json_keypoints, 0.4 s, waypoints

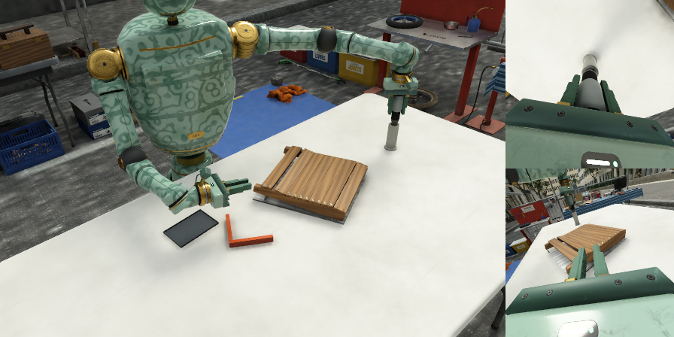R 519 47 142, -1 99 -11, 100 1 0, 14. L 387 705 161, 1 -1 -100, -50 -86 0, 36. Base. Camera 1468 -292 893, -77 30 -57, 40 92 -6
{"right": {"points": [520.1, -72.3, 155.6, 502.2, 46.8, 142.1, 536.1, 47.1, 141.9]}, "left": {"points": [386.1, 705.8, 280.5, 373.3, 680.7, 160.5, 401.5, 729.0, 160.5]}, "base": [0.0, 0.0, 0.000]}

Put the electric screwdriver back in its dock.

{"right": {"points": [520.1, -72.7, 155.4, 502.2, 46.4, 142.1, 536.1, 46.7, 141.9]}, "left": {"points": [386.0, 704.5, 272.4, 375.6, 683.9, 152.3, 398.9, 724.0, 152.4]}}
